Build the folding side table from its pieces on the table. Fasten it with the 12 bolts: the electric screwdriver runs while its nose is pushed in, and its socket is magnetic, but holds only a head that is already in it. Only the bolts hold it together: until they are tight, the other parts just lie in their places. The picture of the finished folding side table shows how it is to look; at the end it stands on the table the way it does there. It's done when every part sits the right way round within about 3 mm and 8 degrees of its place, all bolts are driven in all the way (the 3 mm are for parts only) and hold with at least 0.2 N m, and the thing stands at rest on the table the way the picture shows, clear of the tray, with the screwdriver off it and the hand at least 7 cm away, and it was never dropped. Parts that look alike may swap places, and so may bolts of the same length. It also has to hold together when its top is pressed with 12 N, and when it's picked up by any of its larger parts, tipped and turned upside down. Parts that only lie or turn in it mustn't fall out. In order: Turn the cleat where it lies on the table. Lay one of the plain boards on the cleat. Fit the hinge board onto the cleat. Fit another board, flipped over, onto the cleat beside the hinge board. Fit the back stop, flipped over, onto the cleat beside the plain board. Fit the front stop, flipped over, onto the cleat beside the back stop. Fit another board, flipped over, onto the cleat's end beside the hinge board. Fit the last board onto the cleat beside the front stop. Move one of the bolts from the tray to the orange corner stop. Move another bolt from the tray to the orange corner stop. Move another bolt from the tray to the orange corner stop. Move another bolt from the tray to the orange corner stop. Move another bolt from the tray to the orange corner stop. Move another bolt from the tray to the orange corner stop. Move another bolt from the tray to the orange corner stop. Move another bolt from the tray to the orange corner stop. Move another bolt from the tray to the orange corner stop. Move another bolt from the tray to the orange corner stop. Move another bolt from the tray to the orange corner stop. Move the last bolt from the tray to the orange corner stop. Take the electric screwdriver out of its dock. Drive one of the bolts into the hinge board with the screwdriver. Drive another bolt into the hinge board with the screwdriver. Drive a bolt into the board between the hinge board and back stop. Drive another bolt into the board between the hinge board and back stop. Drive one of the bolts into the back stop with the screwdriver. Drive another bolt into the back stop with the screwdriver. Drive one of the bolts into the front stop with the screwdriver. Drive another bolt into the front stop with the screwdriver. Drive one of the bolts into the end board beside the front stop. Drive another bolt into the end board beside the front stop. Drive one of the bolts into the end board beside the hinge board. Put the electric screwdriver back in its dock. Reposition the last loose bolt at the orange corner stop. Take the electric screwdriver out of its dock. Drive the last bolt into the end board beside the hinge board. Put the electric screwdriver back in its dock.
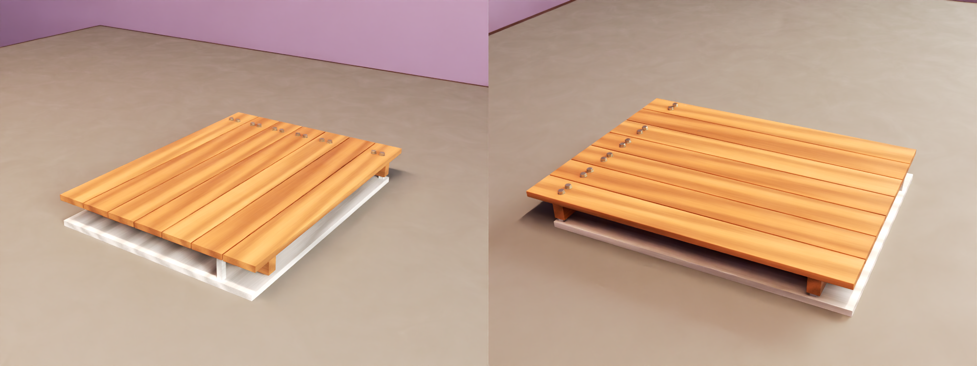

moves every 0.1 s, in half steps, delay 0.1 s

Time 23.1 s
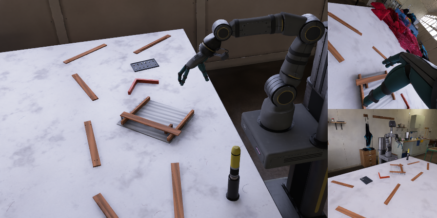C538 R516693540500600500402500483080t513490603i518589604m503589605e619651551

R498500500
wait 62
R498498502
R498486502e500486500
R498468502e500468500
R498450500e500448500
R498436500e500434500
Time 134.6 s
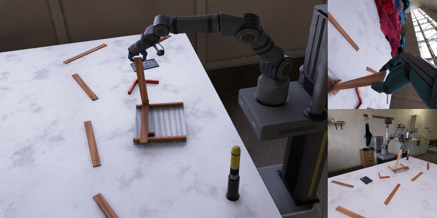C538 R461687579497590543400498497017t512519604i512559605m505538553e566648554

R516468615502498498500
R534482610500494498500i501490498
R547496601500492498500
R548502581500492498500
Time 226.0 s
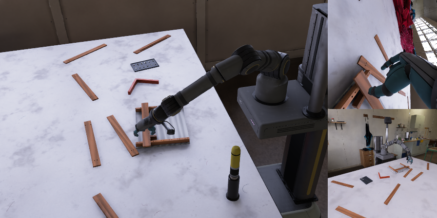C538 R464746528493591542401498487033t512508605i513571605m506537562e561669534

B509458501
B510452501
B512447501
B513441500
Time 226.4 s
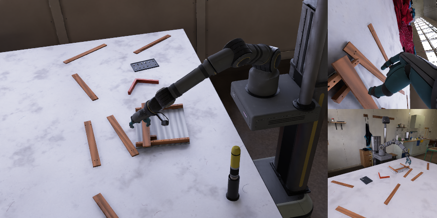C538 R458746543493591541401498487033t512508605i513571605m506537562e555669549

B514436500
B514432500
B515429501
B516426501
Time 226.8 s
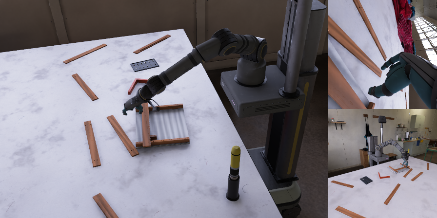C538 R448746567493591541401498487033t512508605i513571605m506537562e546669573

B517424501
B517424501
B516424501
B516424500
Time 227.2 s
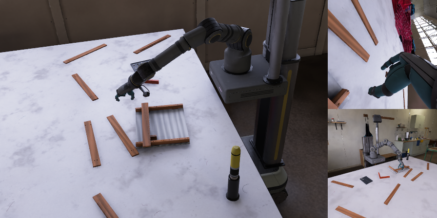C538 R436746598493591541401498487033t512508605i513571605m506537562e532669608

B516425500
R498498502 B516428501
B515432501
B514436501
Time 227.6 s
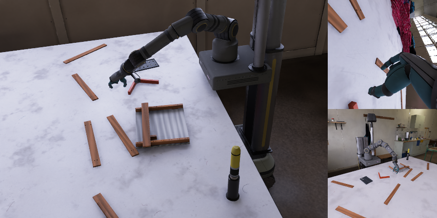C538 R426746623493591541401498487033t512508605i513571605m506537562e523669629

B512440500
B511445500
B510450500
B510457501
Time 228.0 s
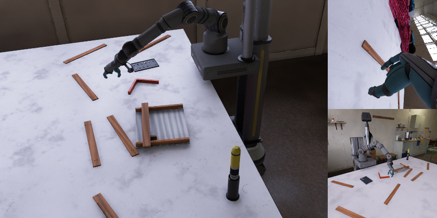C538 R416746646493591541401498487033t512508605i513571605m506537562e514669652

B508464501
B506471500
B504479500
B503487500
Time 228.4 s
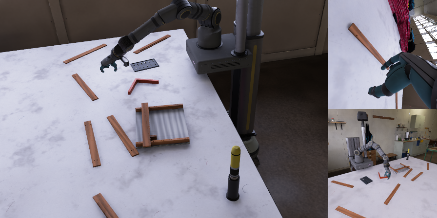C538 R410746661492591541401498486033t512508605i513571605m506537562e507669669

B502494500
hold
hold
hold
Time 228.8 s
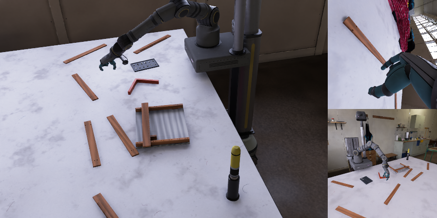C538 R409746663492591541401498486033t512508605i513571605m506537562e506669670

hold
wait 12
R499498508498502500500
R497498518498504500500
R497496540494510498500
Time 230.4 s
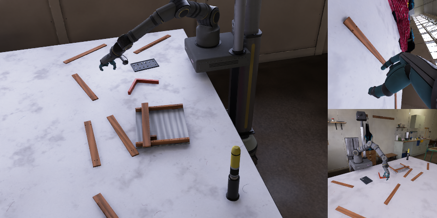C538 R409745664493591541401498487033t512508605i513571605m506537562e506669670

R497492566490516497500
R494490591486524497500
R493488609482528497500
R494488619480530497500
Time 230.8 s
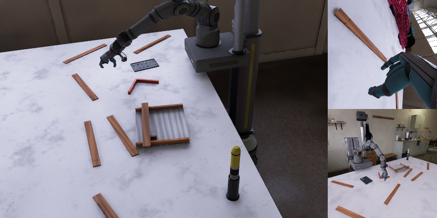C538 R409745671496593538400498494033t512508605i513571605m506537562e505666673

R492486623480530499500
R492486625480530499500
R492486623480530499500
R492486623480530501500
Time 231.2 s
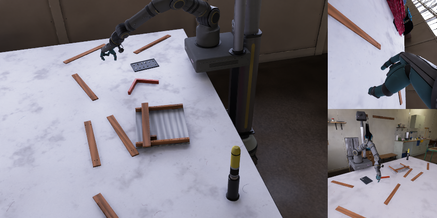C538 R408743689502596528400499510033t512508605i513571605m506537562e503661681

R492488623480532501500
R494488621480530503500
R494486623480530505500
R494486623482530505500
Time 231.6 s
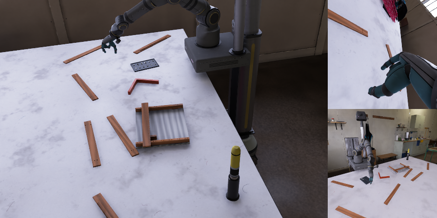C538 R407741707505598517403500526033t512508605i513571605m506537562e500658691

R492486625482530507500
R490488623482530507500
R490488621482530507500
R492488621483530509500
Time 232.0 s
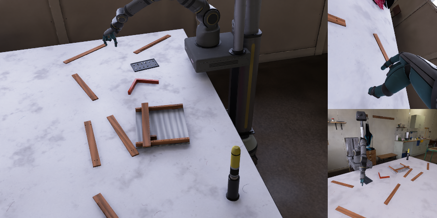C538 R406739728503600505410501543033t512508605i513571605m506537562e497656703

R496488621483530509500
R496488621483530511500
R496486621485530511500
R494486619485530513500
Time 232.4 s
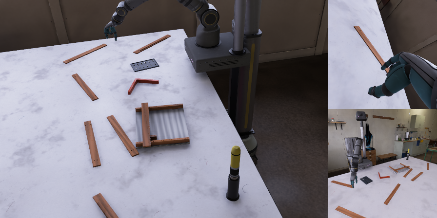C538 R405738744499600497416501555033t512508605i513571605m506537562e496656711

R494486617487530513500
R493490605489526513500
R496492584491522511500
R496496558
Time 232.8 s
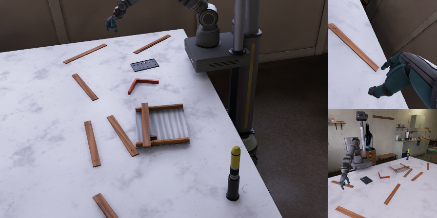C538 R404735761491599490426501567033t512508605i513571605m506537562e494659720

R498496532496508504500
hold
hold
hold
